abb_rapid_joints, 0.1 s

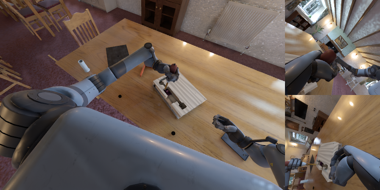R joints -36 53 10 112 131 -52 23, 366 -290 121, 5 100 2, 85 -3 -53, 0, tips 17 39 107, 24 50 109, 6 44 72, -13 41 64. L joints 34 29 -31 84 133 -84 9, 435 -23 248, -91 -42 2, -42 91 -1, 0, tips 38 -58 105, 24 -37 70, 6 -36 70, -12 -32 65. Torso joints 673. Base. Head 21 62. Camera 110 23 648, 44 17 -88, 36 -93 0
T_ROB_R: MoveAbsJ [-36.3,53.2,9.9,111.9,131.4,-51.5,23.3], vmax, fine, tool0;
T_ROB_R: g_MoveTo 0.0;
T_ROB_R: Set_thumb [17.5,39.4,107.5];
T_ROB_R: Set_index [24.2,49.9,108.7];
T_ROB_R: Set_middle [5.6,43.8,72.3];
T_ROB_R: Set_ring [-13.2,40.8,64.3];
T_ROB_L: MoveAbsJ [34.2,29.3,-31.3,83.9,132.7,-84.0,8.6], vmax, fine, tool0;
T_ROB_L: g_MoveTo 0.0;
T_ROB_L: Set_thumb [38.1,-58.1,105.0];
T_ROB_L: Set_index [24.1,-36.8,70.4];
T_ROB_L: Set_middle [5.6,-35.6,69.8];
T_ROB_L: Set_ring [-12.4,-31.7,64.6];
Set_torso [673.0];
Set_base [0.0,0.0,0.0];
Set_head [21.0,62.2];

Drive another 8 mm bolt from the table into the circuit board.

T_ROB_R: Set_thumb [17.5,39.8,107.3];
T_ROB_R: Set_index [24.1,50.0,108.8];
T_ROB_R: Set_middle [5.6,43.8,72.4];
T_ROB_R: Set_ring [-13.2,40.8,64.4];
T_ROB_L: MoveAbsJ [34.1,29.3,-31.4,83.6,132.4,-84.2,8.1], vmax, fine, tool0;
T_ROB_L: Set_thumb [37.0,-62.3,103.0];
T_ROB_L: Set_index [24.0,-44.5,56.7];
T_ROB_L: Set_middle [6.6,-43.5,58.2];
T_ROB_L: Set_ring [-12.4,-41.7,54.8];
